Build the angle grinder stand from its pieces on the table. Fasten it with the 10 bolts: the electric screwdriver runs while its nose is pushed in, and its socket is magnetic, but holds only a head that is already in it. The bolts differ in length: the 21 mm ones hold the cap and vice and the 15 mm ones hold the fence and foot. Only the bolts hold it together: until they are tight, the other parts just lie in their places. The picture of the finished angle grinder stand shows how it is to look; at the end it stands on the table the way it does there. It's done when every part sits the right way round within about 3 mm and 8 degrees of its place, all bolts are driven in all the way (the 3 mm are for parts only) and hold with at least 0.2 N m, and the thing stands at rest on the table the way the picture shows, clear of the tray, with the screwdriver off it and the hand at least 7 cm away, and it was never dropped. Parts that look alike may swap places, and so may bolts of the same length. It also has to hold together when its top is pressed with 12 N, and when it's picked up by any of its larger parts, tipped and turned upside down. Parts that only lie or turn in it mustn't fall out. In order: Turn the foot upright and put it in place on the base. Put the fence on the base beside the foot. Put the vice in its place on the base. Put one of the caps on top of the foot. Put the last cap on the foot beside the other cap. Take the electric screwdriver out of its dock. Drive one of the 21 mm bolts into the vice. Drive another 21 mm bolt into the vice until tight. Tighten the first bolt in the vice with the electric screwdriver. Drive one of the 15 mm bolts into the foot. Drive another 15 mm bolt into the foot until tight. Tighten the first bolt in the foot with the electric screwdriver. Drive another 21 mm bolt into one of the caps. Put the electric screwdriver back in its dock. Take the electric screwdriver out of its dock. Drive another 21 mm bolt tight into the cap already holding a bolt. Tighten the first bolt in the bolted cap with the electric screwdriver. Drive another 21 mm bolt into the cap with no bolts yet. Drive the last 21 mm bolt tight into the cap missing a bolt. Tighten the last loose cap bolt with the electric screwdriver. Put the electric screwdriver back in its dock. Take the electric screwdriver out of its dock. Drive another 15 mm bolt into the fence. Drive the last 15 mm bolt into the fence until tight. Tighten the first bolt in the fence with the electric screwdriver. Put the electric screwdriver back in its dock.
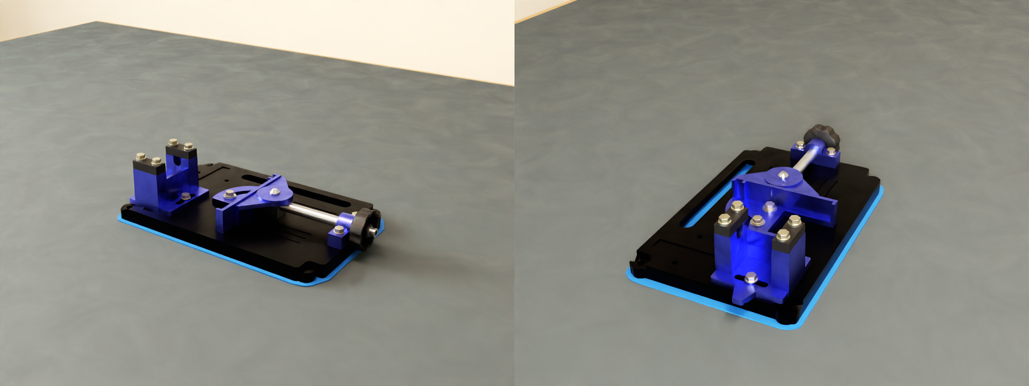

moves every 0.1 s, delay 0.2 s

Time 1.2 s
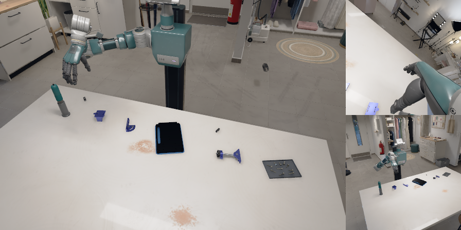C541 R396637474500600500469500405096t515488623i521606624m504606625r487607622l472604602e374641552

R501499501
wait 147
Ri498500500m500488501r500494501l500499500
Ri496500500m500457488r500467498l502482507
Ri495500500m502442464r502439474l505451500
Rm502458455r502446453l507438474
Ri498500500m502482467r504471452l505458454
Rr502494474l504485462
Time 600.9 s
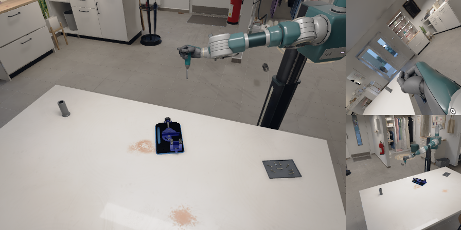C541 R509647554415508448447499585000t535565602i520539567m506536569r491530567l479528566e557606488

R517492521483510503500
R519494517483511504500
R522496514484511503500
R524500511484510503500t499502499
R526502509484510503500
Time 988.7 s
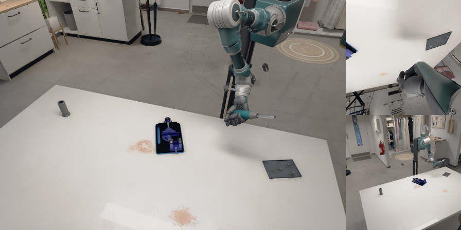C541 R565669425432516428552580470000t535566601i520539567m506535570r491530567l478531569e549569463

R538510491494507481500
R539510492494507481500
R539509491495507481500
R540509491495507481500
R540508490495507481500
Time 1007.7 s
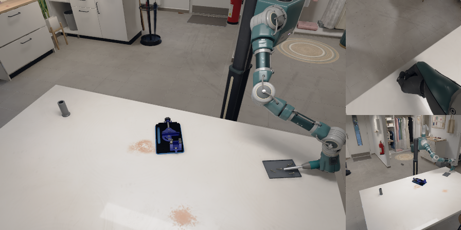C541 R680716410519577560520557420000t535566602i520539567m506535570r491529567l478530568e603647453

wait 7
Rm499508486
hold
Rt499501498
hold
hold
hold
Rt499501500
hold
hold
hold
R498497501
R496496501
R495496501
R495498501t500501500
R496499502
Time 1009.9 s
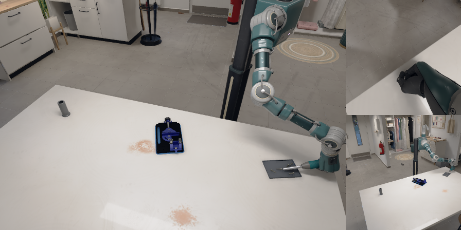C541 R679715410519577560520557420000t535565601i520539567m505535570r491529567l478530568e601647453

R496500502
R497499503
R498499503
R498498503m500508487
R498498503
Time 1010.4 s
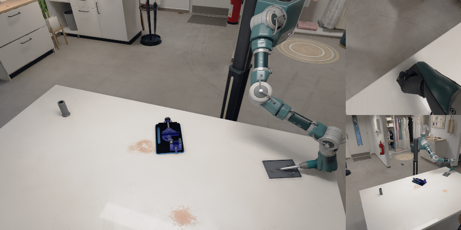C541 R677716411519577560520557420000t535565602i520539567m505535570r491529567l478530568e599647454

R497498503
R497499502
R495499502t499502499
R494498502
R493498503
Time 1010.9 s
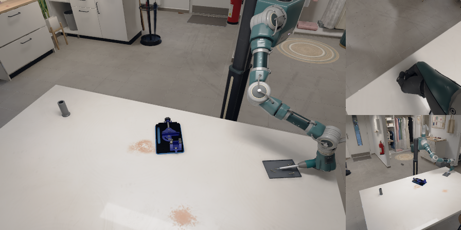C541 R676716411519577560520557420000t535565602i520539567m506535570r491529567l478530568e597647454

R492498503
R492498503r499514485
R492498503
R493499502
R492499501l500509477
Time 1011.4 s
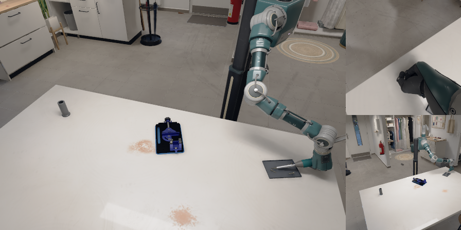C541 R672716412520577560520557420000t535565602i520539567m506535570r491529567l478530568e593647454

R495498501t498501499
hold
hold
hold
Rl501509477
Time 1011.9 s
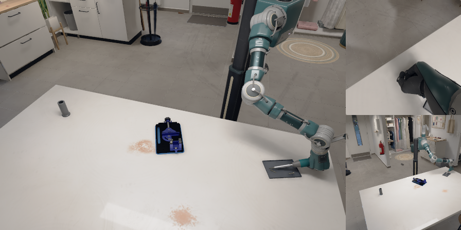C541 R670716413520577560520557420000t535565602i520539567m506535570r491529567l478530568e592647455

hold
hold
Ri500505490
Rr498513485
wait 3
Rm499508486
Rt499502500
hold
hold
R499499501
R498499501t499502498
R497499501
R497498500
R497498500
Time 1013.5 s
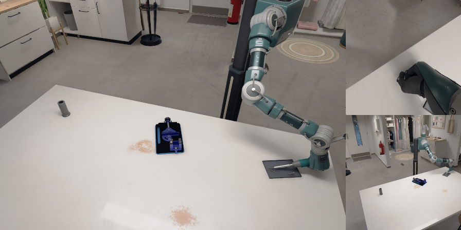C541 R670716413519577560520557420000t535565602i520539567m505535570r491529567l478530568e591647455

R497498500
R497498500m500508486
R497498500
R496498501
hold
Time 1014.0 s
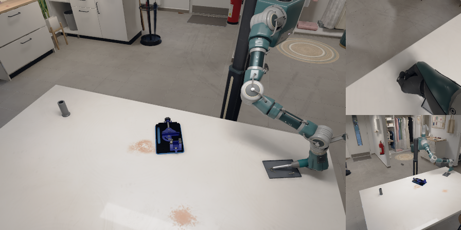C541 R668716412519577560520557420000t535565602i520539567m505535570r491529567l478530568e590646455

R498498501
R499498501
R498499502
hold
R498499501
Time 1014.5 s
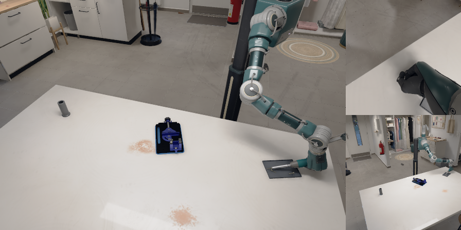C541 R667716412520577560520557420000t535565602i520539567m506535570r491529567l478530568e589646455

Rt499501498
R499499501
R498499502
hold
R498499501
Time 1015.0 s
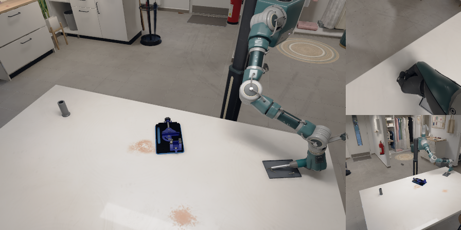C541 R667716412519577560520557420000t535565601i520539567m506535570r491529567l478530568e589646455

R500499501t499501500
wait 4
Rt500502500
hold
Rm499508487
hold
hold
hold
Rt499502499
hold
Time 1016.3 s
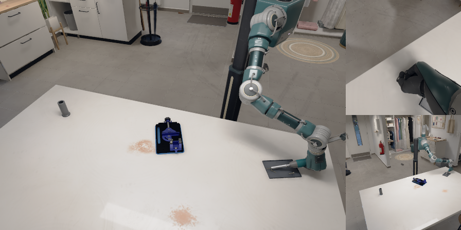C541 R666716412519577560520557420000t535565601i520539567m506535570r491529567l478530568e589646455

hold
Rt498502498
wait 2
Rm500508487
Ri499506490
Rt499501499
R499498501
hold
R499499497499502501500
R499501491499506501500
R500503487495508501500
R500504489488508501500
R499504491482508502500
R499503491480508502500
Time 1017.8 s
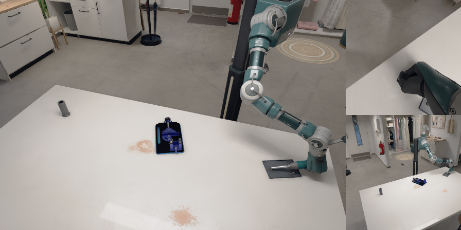C541 R667717408523581553512552415000t535565601i520539567m506535570r491529567l478530568e589647455

R499502491480507502500
R499502491479507501500
R498501491479507501500
R498501491480507501500
R498500491480507501500i500505490
